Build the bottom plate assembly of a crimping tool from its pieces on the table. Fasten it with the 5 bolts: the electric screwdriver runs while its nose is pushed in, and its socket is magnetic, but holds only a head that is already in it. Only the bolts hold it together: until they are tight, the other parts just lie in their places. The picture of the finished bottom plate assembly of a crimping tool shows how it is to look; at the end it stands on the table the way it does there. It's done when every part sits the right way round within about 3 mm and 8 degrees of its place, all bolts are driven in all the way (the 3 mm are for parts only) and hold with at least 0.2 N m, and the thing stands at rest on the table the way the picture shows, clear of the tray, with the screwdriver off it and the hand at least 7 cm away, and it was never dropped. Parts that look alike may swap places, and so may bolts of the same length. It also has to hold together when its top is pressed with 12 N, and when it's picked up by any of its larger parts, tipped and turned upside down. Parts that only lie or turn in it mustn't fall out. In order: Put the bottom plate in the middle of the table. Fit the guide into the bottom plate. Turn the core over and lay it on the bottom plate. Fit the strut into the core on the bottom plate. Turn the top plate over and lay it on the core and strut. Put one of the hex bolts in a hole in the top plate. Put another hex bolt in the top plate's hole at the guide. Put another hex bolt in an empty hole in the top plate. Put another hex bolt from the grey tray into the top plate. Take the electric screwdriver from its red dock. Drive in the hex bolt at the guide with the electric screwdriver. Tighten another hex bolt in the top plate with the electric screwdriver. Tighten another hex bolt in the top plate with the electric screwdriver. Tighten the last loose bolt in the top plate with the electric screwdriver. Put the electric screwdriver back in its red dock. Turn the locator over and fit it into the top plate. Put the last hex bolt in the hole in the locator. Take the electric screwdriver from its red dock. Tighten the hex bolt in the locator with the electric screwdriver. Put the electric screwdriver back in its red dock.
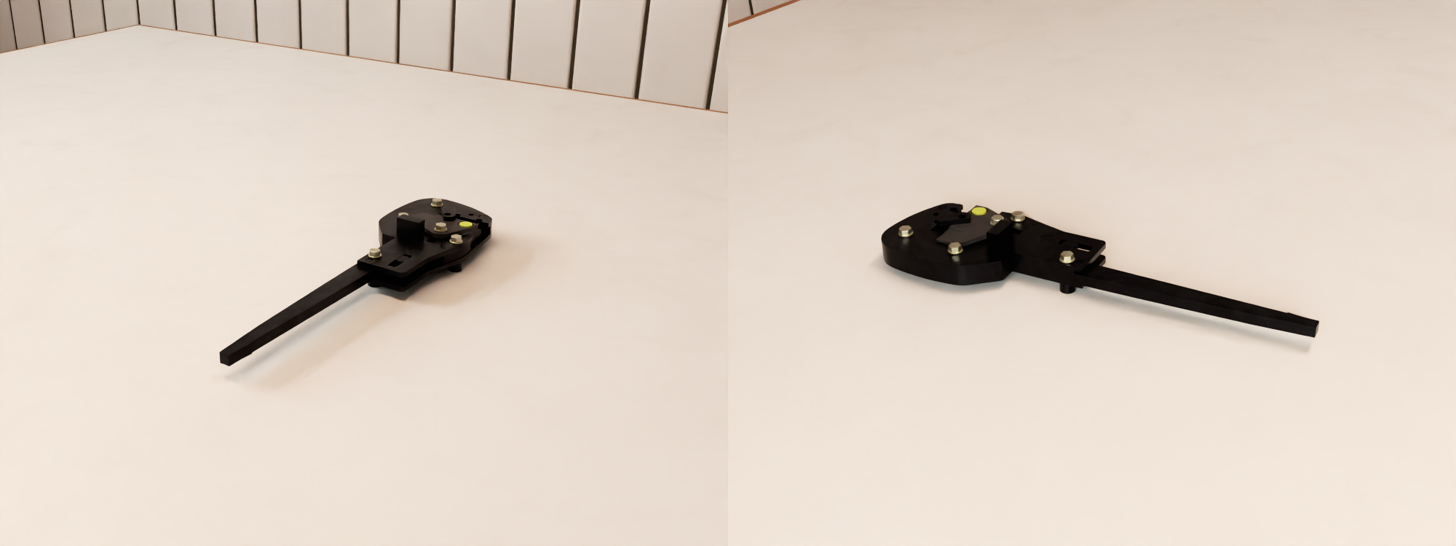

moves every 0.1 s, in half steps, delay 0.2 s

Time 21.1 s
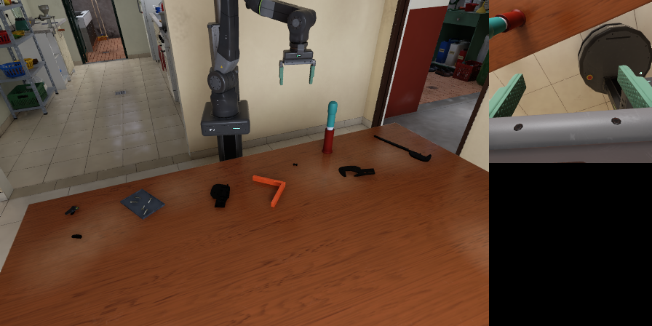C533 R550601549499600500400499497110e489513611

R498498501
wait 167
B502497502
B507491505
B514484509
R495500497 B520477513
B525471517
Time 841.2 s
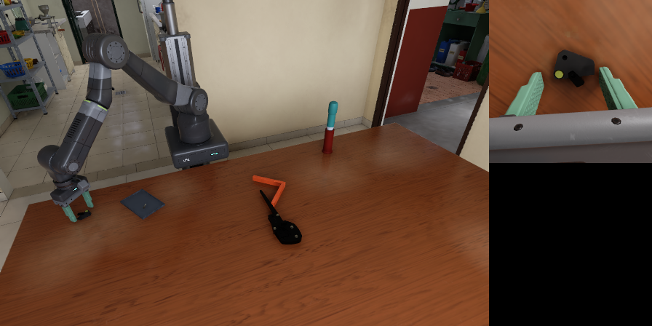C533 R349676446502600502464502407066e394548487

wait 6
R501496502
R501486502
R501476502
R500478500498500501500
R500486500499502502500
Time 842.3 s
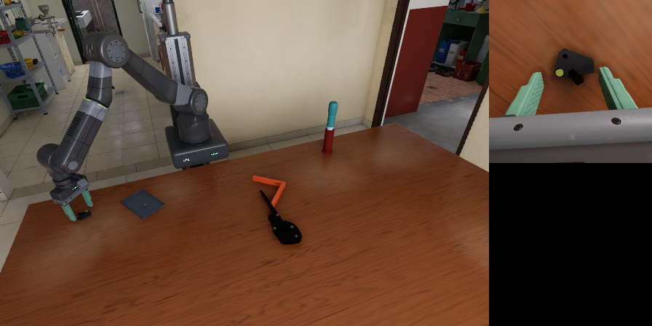C533 R349674446502600502464502407066e394548488

R501492502
R501496502500500500500
hold
hold
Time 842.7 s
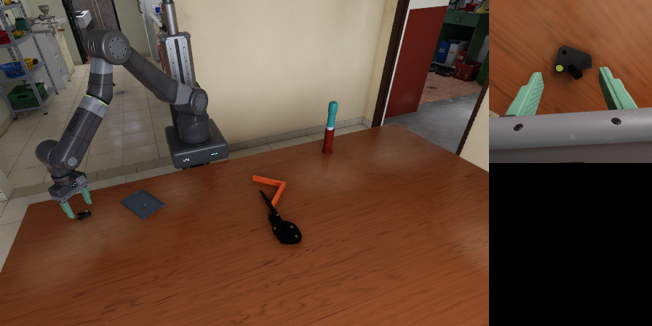C533 R349672446501600501463501407066e395546489

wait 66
R502502499
R501506498500496500500
R499508496500494500500
R499506496498494501500
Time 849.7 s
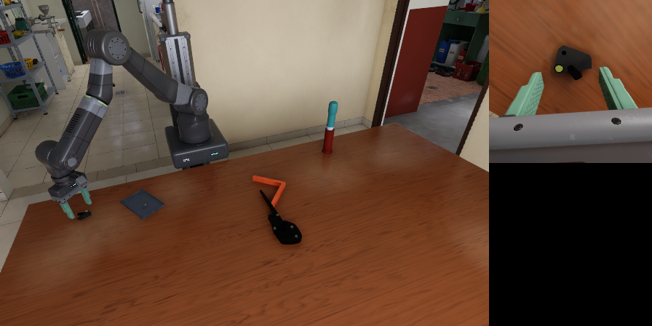C533 R349672445501600501463501407066e395546489

R499506498498494501500
R501506502
R501508502500500500500
R502508501
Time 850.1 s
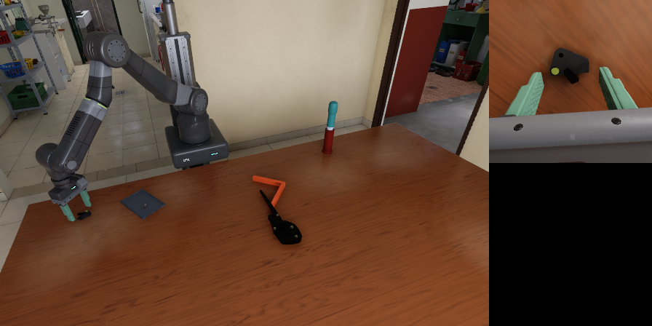C533 R349674444501600501468501405066e394547488

R502506501
R503506503
R501504504
R501502502
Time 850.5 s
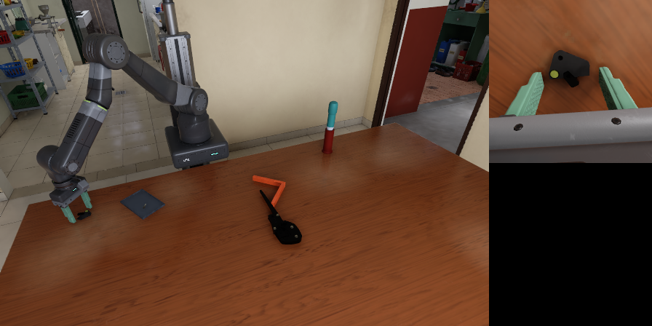C533 R349676444501600501467501405066e394548487

R501502502
R501502502
R501502502
R501502502
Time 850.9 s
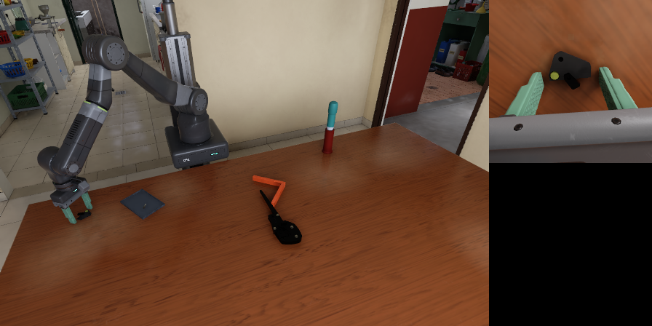C533 R349677445501600501467501405066e393549487

R501498502
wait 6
R501494502
R501490502500500500497
hold
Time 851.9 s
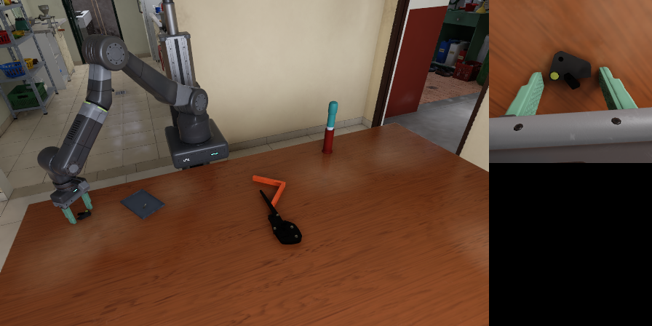C533 R349677445501600501467501405066e393549486

hold
hold
R501498502500500500497
hold
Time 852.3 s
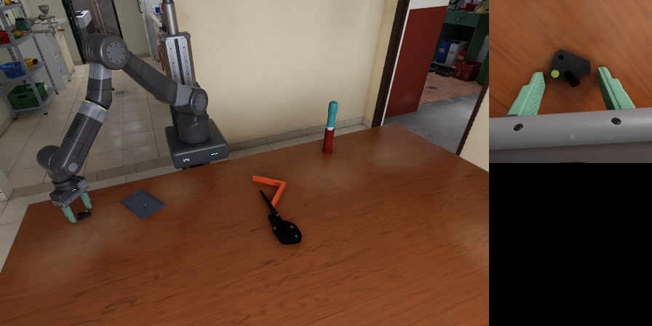C533 R349676445501600501467501405063e394549487

R502498501500500500497
hold
R501500502500500500497
hold
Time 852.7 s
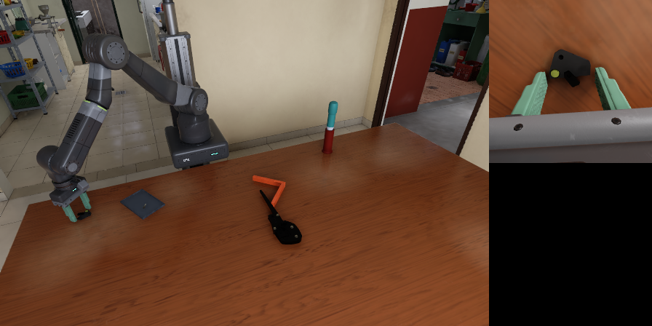C533 R349676445501600501467501405057e394549487

R501498502500500500497
hold
R502498501498500501497
hold
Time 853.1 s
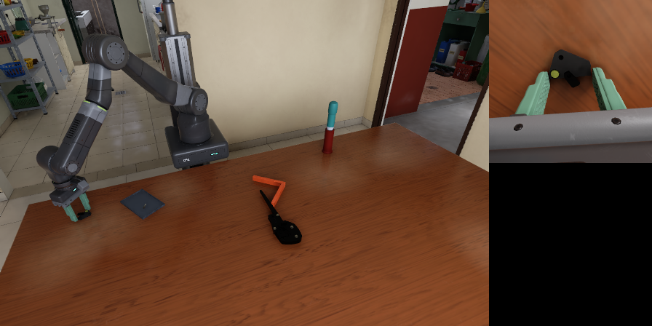C533 R349676445501600501467502405051e393549487

R501498502500500500497
hold
R501498502500500500497
R501498502500500500497
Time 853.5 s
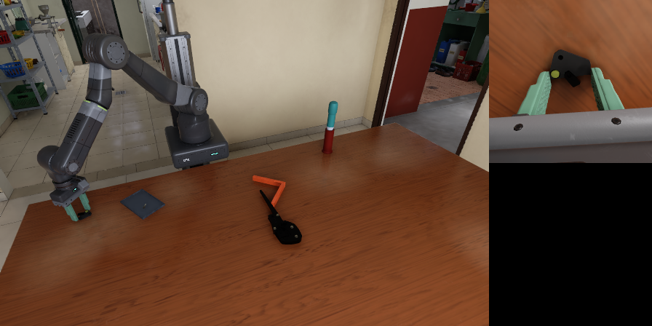C533 R349676445501600501467501405047e394549487

R501498502500500500497
hold
hold
R502498501500500500497
hold
hold
R501498502
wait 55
R501496502
R501488502
R504478501
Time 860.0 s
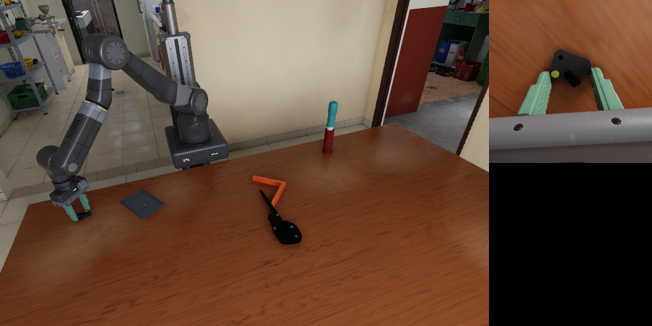C533 R349676445501600501467501405047e394549487

R526468497500492500500
R552464492500482500500
R575468487500474500500
R589476485500468500500
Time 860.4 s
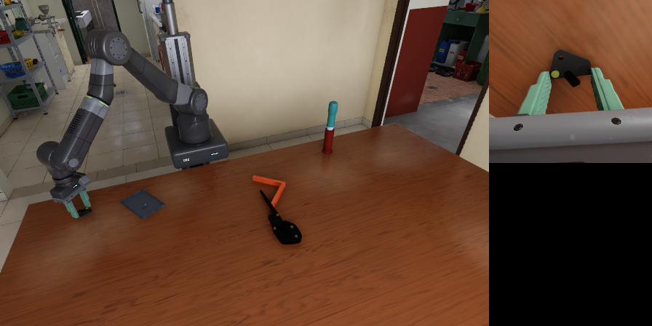C533 R353671444501600501472501404047e396546488

R594480486500466500500
R596480487500466500500
R598484485500466500500
R598490485500464500500
